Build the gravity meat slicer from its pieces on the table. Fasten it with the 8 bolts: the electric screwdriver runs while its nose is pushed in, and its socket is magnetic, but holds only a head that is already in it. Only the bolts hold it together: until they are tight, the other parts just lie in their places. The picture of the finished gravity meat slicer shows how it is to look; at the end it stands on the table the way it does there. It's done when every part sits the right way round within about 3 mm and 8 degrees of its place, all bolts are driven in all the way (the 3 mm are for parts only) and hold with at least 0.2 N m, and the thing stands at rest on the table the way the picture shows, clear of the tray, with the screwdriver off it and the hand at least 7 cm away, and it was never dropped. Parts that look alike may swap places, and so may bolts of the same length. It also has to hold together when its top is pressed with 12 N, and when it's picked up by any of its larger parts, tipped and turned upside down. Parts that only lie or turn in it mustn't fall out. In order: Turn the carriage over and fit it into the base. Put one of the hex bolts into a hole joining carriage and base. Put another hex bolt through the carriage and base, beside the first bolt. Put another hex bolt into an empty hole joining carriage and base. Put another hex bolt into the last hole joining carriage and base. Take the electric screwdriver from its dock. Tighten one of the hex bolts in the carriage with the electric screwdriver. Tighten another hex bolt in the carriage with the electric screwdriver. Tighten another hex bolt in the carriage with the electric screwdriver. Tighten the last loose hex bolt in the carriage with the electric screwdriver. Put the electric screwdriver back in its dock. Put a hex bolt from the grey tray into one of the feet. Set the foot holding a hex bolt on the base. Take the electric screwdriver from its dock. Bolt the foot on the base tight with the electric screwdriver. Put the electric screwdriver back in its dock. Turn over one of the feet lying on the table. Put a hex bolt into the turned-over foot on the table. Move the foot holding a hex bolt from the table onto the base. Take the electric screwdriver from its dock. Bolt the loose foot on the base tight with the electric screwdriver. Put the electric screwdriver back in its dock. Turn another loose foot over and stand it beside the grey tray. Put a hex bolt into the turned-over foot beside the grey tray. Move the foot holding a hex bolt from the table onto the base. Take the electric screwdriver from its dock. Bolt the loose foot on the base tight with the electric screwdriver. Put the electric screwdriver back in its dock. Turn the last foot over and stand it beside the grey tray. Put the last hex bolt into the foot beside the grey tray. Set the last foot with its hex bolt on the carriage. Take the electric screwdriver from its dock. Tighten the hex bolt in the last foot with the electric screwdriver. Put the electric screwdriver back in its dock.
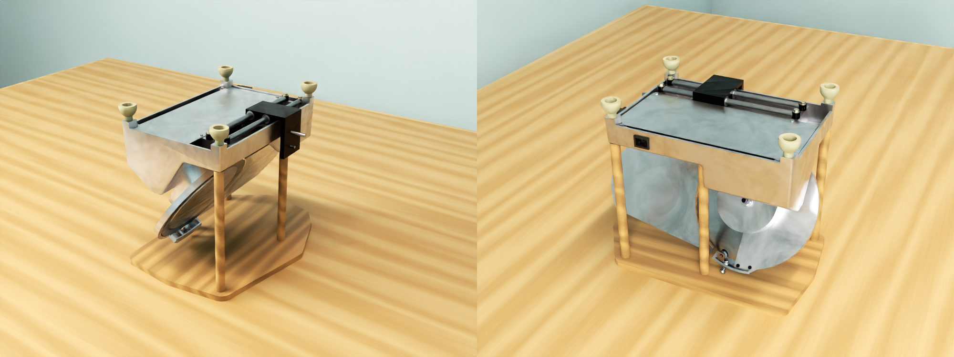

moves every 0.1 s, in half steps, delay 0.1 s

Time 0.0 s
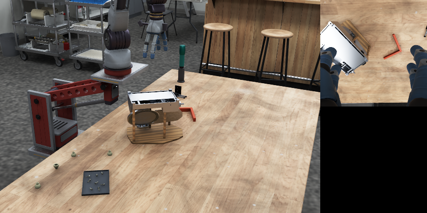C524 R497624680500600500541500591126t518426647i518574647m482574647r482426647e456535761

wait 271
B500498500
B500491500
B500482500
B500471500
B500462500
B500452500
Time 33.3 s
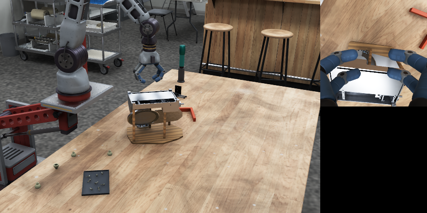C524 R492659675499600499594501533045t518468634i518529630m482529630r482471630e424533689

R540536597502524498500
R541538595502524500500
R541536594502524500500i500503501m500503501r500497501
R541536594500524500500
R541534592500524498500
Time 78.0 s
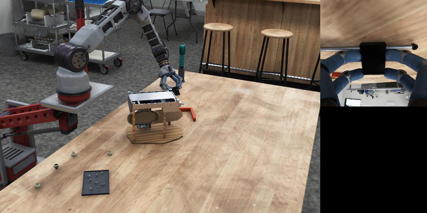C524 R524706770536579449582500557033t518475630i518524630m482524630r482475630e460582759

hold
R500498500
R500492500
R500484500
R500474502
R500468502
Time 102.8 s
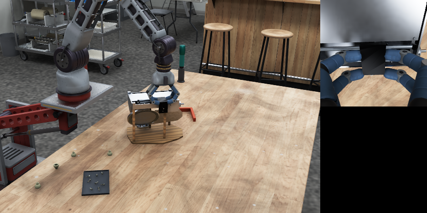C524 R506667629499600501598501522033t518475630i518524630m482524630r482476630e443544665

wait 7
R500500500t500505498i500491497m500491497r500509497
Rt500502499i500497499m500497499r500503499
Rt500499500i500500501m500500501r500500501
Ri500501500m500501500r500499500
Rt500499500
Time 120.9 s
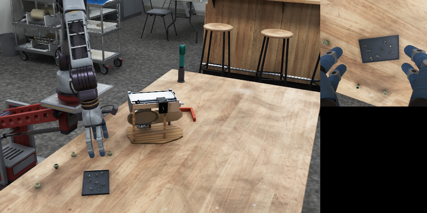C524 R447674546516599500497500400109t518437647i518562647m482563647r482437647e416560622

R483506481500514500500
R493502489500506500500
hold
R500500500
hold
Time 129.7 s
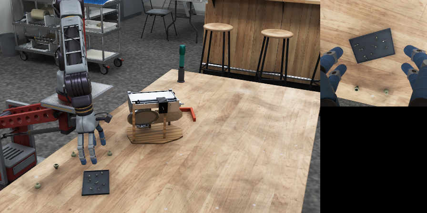C524 R445678542516599499489500401106t518439647i518561647m482562647r482438647e416562619

R531564488t500508500i500489500m500489500r500511500
R535572487t500506500i500489500m500488500r500512500
R535570489498502500500t500504500i500488496m500488496r500512496
R533562491t500505500i500488491m500488491r500512491
R529550494t500506498i500488487m500489487r500511487
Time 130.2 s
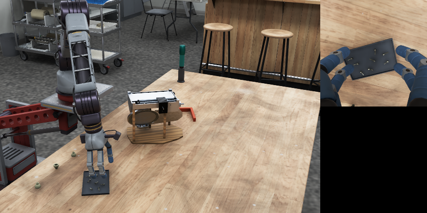C524 R454695539515599498487500401075t518452647i518543645m482542645r482458645e423575610

R521536494t500508495i500490488m500490488r500510488
R512524495t500508491i500490492m500490492r500510492
R506512498t500509488i500490496m500490496r500510496
Rt500509489i500490499m500490499r500510499
Rt500510493i500494500m500495500r500505500
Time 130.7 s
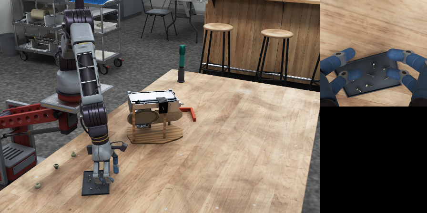C524 R458702539515599498487500401046t518465636i518526631m482526631r482474631e425579608

Rt500508497i500495500m500495500r500505500
Rt500507499i500496500m500496500r500504500
Rt500505500
Rt500506500
Rt500502499i500498499m500498499r500502499
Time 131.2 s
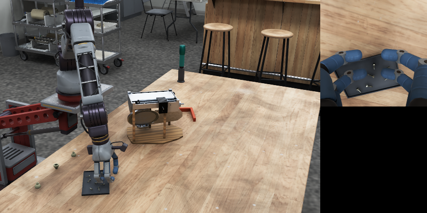C524 R458702539516599498487500401027t518476631i518519631m482519631r482481631e425579608

Rt500504498i500494497m500494497r500506497
Rt500506497i500490495m500490495r500510495
hold
Rt500500501i500505502m500505502r500495502
Rm500508504r500492504
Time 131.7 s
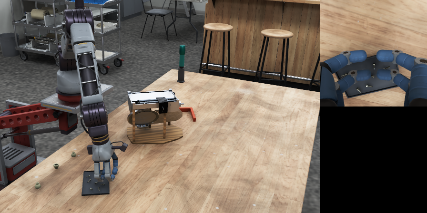C524 R458702539516599498487500401011t518484628i518510627m482510626r482490626e425579608

hold
Rt500499501
hold
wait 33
Rt500504500i500497500m500497500r500503500
R500502500t500507500i500495500m500495500r500505500
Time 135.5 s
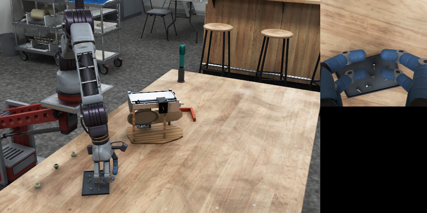C524 R458702539516599498487500401022t518481631i518519630m482519631r482481631e425579608

R500506500m500495500
R500510498t500501500i500498500m500498500r500502500
R500512498500502500500t500500498i500497498m500497498r500503498
R500512500t500503497i500493496m500493496r500507496
R500512500t500507496i500489494m500489494r500512494
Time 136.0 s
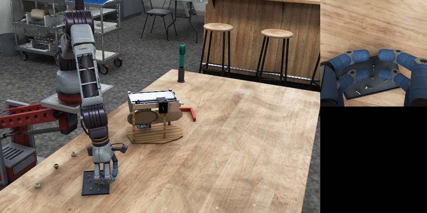C524 R458704538516599498487500401012t518486630i518514630m482514630r482486630e425580608

R500512500i500490495m500490495
R500512500t500504499i500494498m500494498r500506498
R498512500t500496503i500507505m500506504r500494504
R498512500m500506504
R500512500t500496503
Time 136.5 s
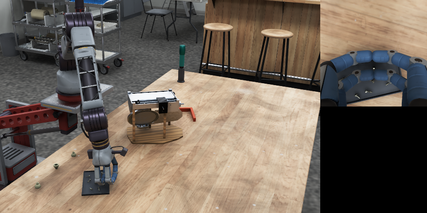C524 R458707538516599498486500401000t518492628i518506626m482507627r482493627e426581607

R500510500
R500510500
R500508500502502500500
hold
R500502500500500500500
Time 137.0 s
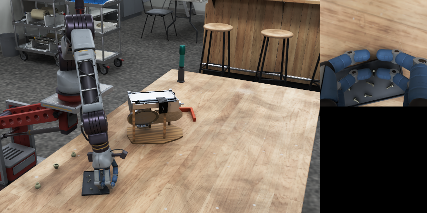C524 R458710538515599498486500401009t518487631i518513630m482512630r482488630e426583605

R500502498
hold
R500504500
hold
hold
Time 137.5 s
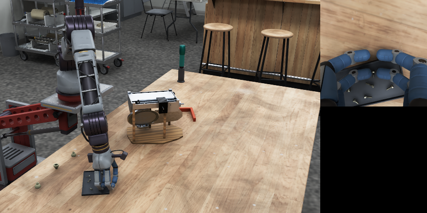C524 R458710538516599498486500401009t518487631i518513630m482512630r482488630e426584605

R500502500
hold
R500504500
Rr500499501
R500500500
Rm500501501
hold
Rr500499501
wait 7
Rm500501501
hold
Rr500499502
hold
hold
R500498500500498500500r500498501
hold
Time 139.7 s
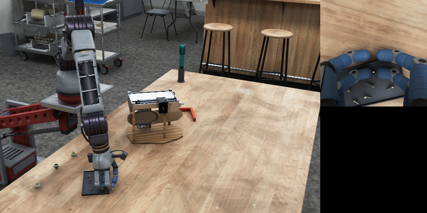C524 R458710538515599498486500401009t518487631i518513630m482513631r482488631e426584605

hold
Rm500499500r500500499
Rr500501499
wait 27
Rt500501500i500499501m500498500r500501500
Rt500505500i500496501m500495500r500505500
Ri500495500m500494500
Rt500505500i500494500m500494500r500505500
Rt500504500i500494500m500499500r500500499
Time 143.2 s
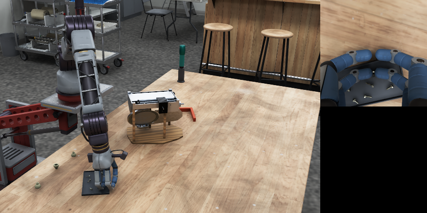C524 R458710538515599498487500401003t518491631i518510631m482509631r482490631e426584605

Rt500499499i500499499m500498498r500501499
Rt500500498i500497497m500495496r500505497
Rt500502498i500496496m500493496r500507497
Rt500503498
Ri500496497m500493496r500508496
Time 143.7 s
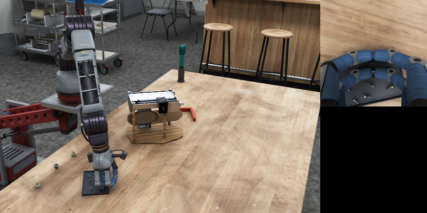C524 R458710538515599498487500401000t518493630i518506629m482508631r482490631e426584605

R500500500t500503498i500495497m500492495
Ri500494497m500491495r500509495
Rt500504498i500494496m500490494r500510494
R500498500i500493496m500489494r500511494
R500494500t500504497m500489493r500512493
R500486500
R500476500
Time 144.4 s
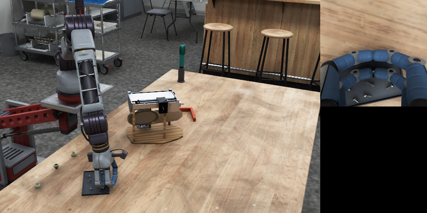C524 R458709538515599498487500401000t518494629i518505629m482508631r482490631e426583606

R500472500i500493496
R500476498
R500486500
R500494500
hold
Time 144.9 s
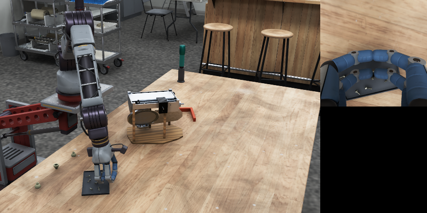C524 R458704538515599498487500401000t518494629i518505629m482508631r482490631e425580607

Ri500493496
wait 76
R500498500500498500500
R500494504500496500500
R498490506500490500500
R497482512500484500500
R497476516500476498500
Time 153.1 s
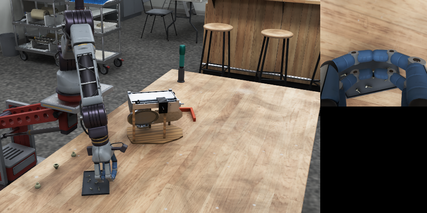C524 R458703539515599498490500401000t518494629i518505629m482508631r482490631e425579608

R496468522500470498500
R494466526500464498500
R496462528500460498500
R496462530502460498500
R498462530502460498500
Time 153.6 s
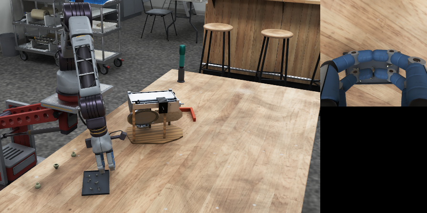C524 R457694545517599503521500402000t518494629i518505629m482508631r482490631e423571613

R498462530502460498500
R498462528502462496500
R496462528502462496500
R496464528502462496500
R496464528502460498500
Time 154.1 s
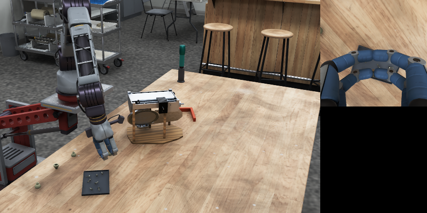C524 R456685552517598510549500413000t518494629i518505629m482508631r482490631e422566617

R496462528504460498500
R496462528504460496500
R496462526504462496500
R496464526504462496500
R498462526504460498500
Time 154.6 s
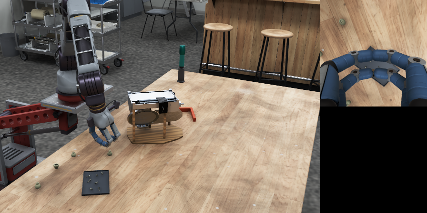C524 R455676560515597518576500435000t518494629i518505629m482508631r482490631e420561622

R498462526506460498500
R500460526506462498500
R498460526506462496500
R498460528506460496500
R496464528508460499500
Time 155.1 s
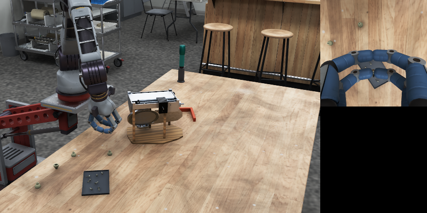C524 R454665567509596527595500468000t518494629i518505629m482508631r482490631e420556627

R498462528508462499500
R500462528508462501500
R500464528508462501500
R500466528508460501500
R496464526508460501500
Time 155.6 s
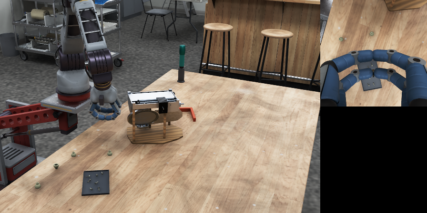C524 R453656574500594534600501498000t518494629i518505629m482508631r482490631e422554631

R500464526508460501500
R502468528510462503500
R505472533510462503500
R511478535510462503500
R515482535510460505500
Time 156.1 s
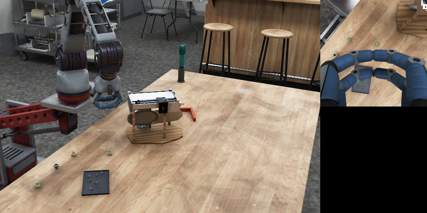C524 R452648581487591538595500532000t518494629i518505629m482508631r482490631e424551635

R519488536510460505500
R521490536510462505500
R523496538508462507500
R527498540508460507500
R529500540507460509500
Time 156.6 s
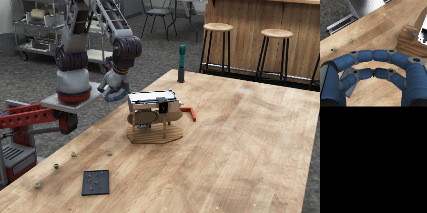C524 R457645591470588538578500562000t518494629i518505629m482508631r482490631e430550640

R529500538509462509500
R531502541507462509500
R529502540507462509500
R529500542505460510500
R529500540505462512500
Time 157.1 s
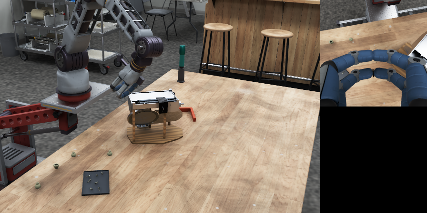C524 R464645602450582528550500587000t518494629i518505629m482508631r482490631e440551647

R529498542505462512500
R527500540505462512500
R527498542505462512500
R527500540503462512500
R529502538501464512500
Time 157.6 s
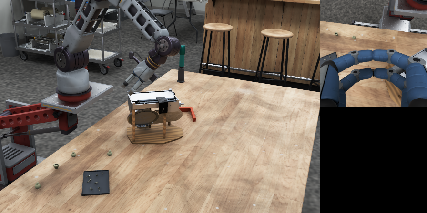C524 R470644612434574512518501598000t518494629i518505629m482508631r482490631e447551655

R529502534501464512500
R532502533501464514500
R534502531499462514500
R536504527499462514500
R538506523499462514500
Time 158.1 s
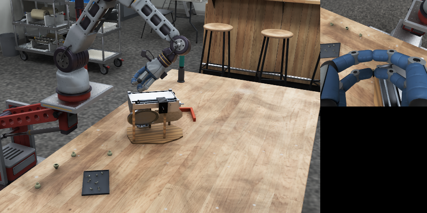C524 R478644619426566488485501599000t518494629i518505629m482508631r482490631e455552664

R541508519497464514500
R541508519495464514500
R541508517493464513500
R541506515493462513500
R541506515493462513500
